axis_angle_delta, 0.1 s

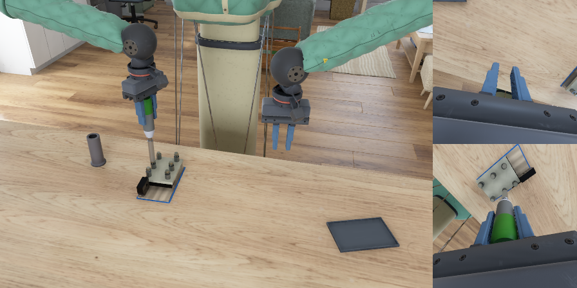R 582 -69 206, 0 0 -100, 94 -34 0, 32. L 588 295 181, 0 0 -100, 15 -99 0, 22. Base. Camera 1413 334 721, -81 -21 -55, -24 97 0

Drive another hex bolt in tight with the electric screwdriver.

right position: -0.1 0.0 0.0; gripper: 0.0
left position: 0.0 0.0 0.0
base: 0.0 0.0 0.0
